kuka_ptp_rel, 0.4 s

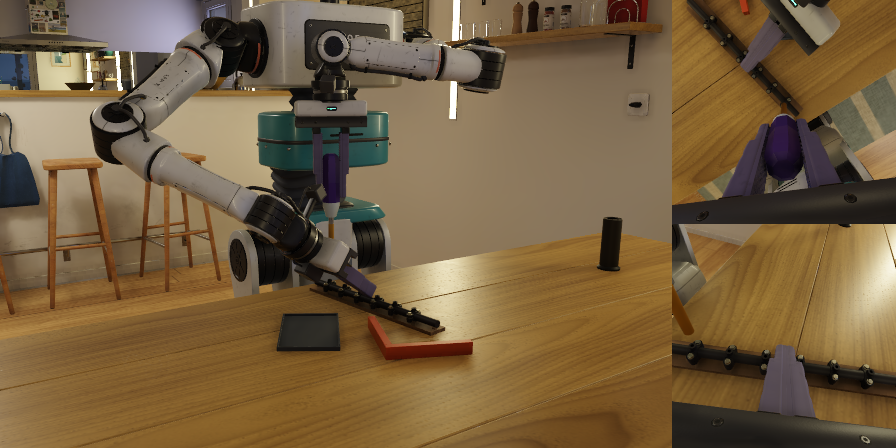R joints 41 52 -74 91 -61 52 -92, 371 -104 38, -13 79 -60, 99 17 0, 0. L joints 81 -9 -86 101 -98 97 85, 267 -117 202, 0 0 -100, -42 -91 0, 32. Torso joints 407. Base. Camera 1261 -707 379, -84 51 -20, 52 86 0

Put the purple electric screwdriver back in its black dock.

R: PTP_REL {A1 0.33, A2 0.86, A3 0.21, A4 0.89, A5 0.21, A6 0.32, A7 0.36}
R: GRIP(0.2)
L: PTP_REL {A1 4.80, A2 15.37, A3 2.51, A4 12.64, A5 6.40, A6 0.24, A7 -2.22}
L: GRIP(0.0)
